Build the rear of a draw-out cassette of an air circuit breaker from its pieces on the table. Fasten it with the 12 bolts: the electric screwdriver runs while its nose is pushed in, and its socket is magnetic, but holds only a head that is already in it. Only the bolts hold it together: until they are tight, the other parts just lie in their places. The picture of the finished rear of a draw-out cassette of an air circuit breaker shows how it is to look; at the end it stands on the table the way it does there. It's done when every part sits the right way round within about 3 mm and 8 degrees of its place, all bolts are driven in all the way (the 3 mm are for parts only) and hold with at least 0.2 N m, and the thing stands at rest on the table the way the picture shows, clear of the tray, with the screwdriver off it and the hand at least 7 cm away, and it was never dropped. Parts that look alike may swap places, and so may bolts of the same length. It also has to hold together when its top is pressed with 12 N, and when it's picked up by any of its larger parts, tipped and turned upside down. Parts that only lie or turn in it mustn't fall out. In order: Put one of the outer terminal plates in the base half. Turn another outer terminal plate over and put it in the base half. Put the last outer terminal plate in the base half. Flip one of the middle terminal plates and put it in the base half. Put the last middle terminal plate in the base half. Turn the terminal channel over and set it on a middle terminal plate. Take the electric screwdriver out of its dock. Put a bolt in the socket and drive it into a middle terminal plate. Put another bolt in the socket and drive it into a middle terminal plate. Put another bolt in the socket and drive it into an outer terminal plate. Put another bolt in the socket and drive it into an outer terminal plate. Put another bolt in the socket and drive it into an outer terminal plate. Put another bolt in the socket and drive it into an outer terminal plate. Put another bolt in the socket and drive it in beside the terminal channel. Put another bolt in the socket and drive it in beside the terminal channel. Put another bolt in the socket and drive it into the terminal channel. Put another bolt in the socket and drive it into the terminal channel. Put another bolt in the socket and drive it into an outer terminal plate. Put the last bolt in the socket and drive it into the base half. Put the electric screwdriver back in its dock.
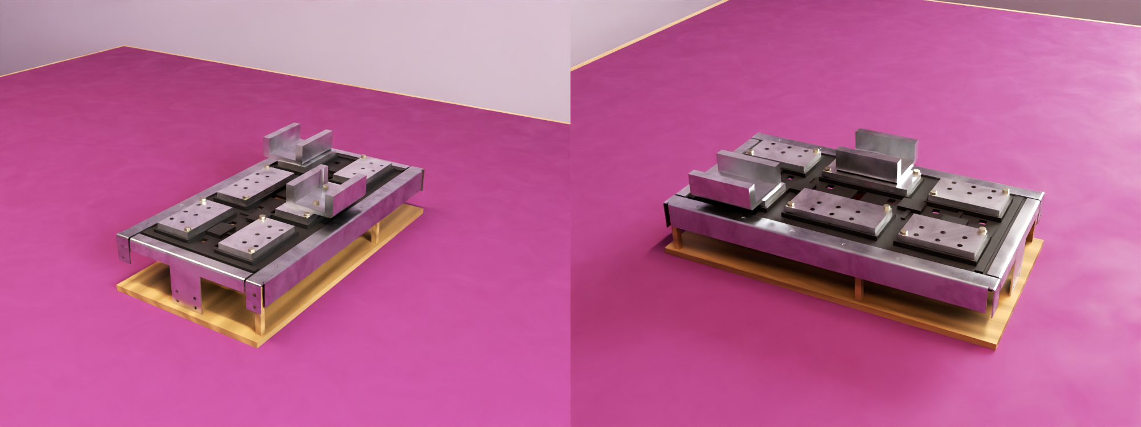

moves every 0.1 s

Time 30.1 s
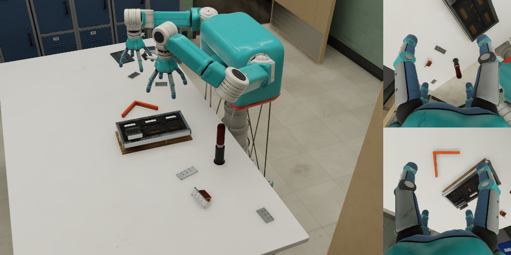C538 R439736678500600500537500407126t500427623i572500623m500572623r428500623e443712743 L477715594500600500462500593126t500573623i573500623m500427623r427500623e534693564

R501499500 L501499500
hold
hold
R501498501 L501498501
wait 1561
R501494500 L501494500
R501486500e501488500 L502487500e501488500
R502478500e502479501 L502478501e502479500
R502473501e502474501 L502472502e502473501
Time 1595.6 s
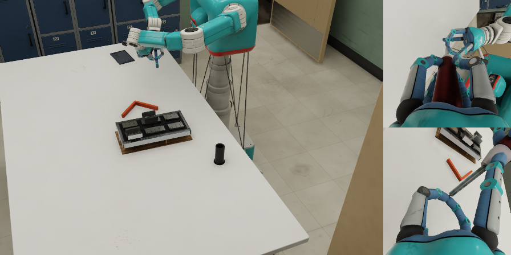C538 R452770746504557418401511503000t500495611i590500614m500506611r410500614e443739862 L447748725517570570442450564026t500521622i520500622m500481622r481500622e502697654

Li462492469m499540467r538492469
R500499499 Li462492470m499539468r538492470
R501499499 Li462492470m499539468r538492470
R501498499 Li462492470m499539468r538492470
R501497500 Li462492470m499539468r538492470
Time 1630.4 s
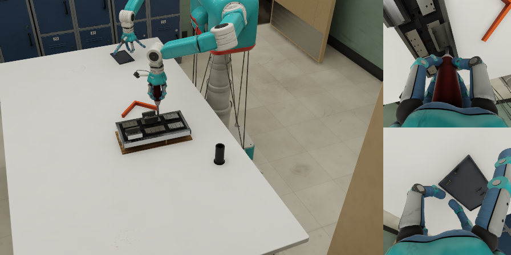C538 R411793812500600500449500586013t500487611i596500608m500513611r408500612e439717875 L463762649498600500428499569026t500521622i520500622m500481622r481500622e532686641

Li462493470r538493470
Li462493470m499539469r538493470
Li462493470m499539469r538493470
Li462493470m499539469r538493470
Li462493470m499539469r538493470
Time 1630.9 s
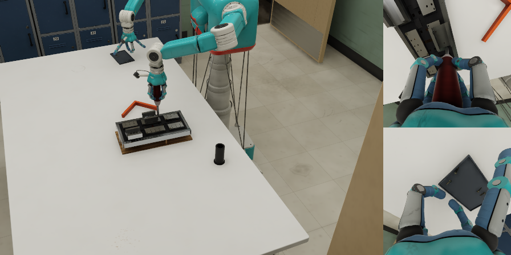C538 R411793812500600500449500586013t500487611i596500608m500513611r408500612e439717875 L463762649498600500428499569026t500521622i520500622m500481622r481500622e532687641

Li462493470m499539469r538493470
Li462493470m499539469r538493470
Li462493470m499539469r538493470
Li462493470m499539469r538493470
Li462493470m499539469r538493470
Li462493470m499539469r538493470
Li462493470m499539469r538493470
Li462493470m499539469r538493470
Li462493470m499539469r538493470
Li462493470m499539469r538493470
Li462493470m499539469r538493470
R500500499 Li462493470m499539469r538493470
R500502499 Li462493470m499539469r538493470
R500504500499500500500 Li462493470m499539469r538493470
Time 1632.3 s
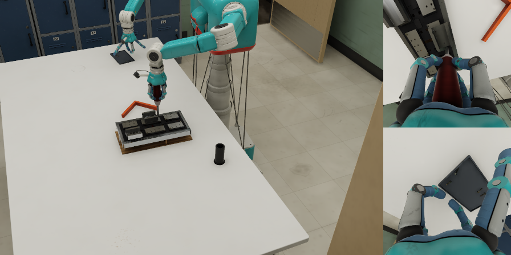C538 R411794812500600500449500586013t500487611i596500608m500513611r408500612e439717875 L463762649498600500428499569026t500521622i520500622m500481622r481500622e532687641

R500508501499501499500 Li462493470m499539469r538493470
R499512501498501499500 Li462493470m499539469r538493470
R500515500498501499500 Li462493470m499539469r538493470
R500516500498501499500 Li462493470m499539469r538493470
R499515500498501499500 Li462493470m499539469r538493470
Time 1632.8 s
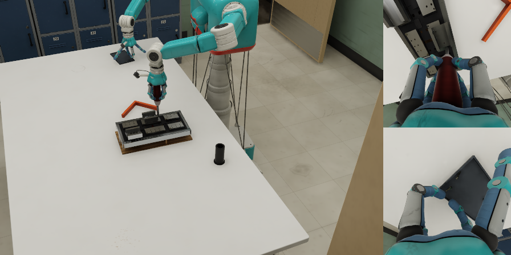C538 R411802812502600496451504587013t500487611i596500608m500513611r408500612e440722875 L463762649498600500428499569026t500521622i520500622m500481622r481500622e532687641

R499512500 Li462493470m499539469r538493470
R499508499 Li462493470m499539469r538493470
R499505499 Li462493470m499539469r538493470
R500502500 Li462493470m499539469r538493470
R500500500 Li462493470m499539469r538493470
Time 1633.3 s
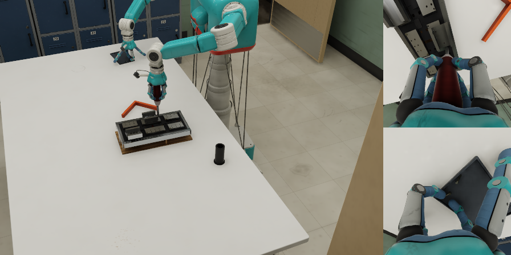C538 R411806812502600495451505587013t500487611i596500608m500513611r408500612e441725874 L463762649498600500428499569026t500521622i520500622m500481622r481500622e532687641

Li462493470m499539469r538493470
Li462493470m499539469r538493470
R500499500 Li462493470m499539469r538493470
Li462493470m499539469r538493470
Lt500475485i462493470m499539469r538493470
Li462493470m499539469r538493470
Li462493470m499539469r538493470
Li462493470m499539469r538493470
R500500499 Li462493470m499539469r538493470
R500501499 Li462493470m499539469r538493470
R501502499 Li462493470m499539469r538493470
Li462493470m499539469r538493470
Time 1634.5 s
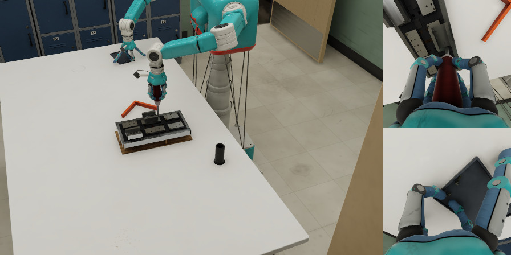C538 R411807812502600495451505587012t500488610i596500608m500513611r408500612e441725873 L463762649498600500428498569026t500521622i520500622m500481622r481500622e532687641

R500501500 Li462493470m499539469r538493470
R500501501t500499501m500499500 Li462493470m499539469r538493470
R500501502t500502499i498500502m500495497r497500497 Li462493470m499539469r538493470
R499501502t500504498i495500504m500492495r499500500 Li462493470m499539469r538493470
R499501502t500507496i495500504m500488492r502500501 Li462493470m499539469r538493470
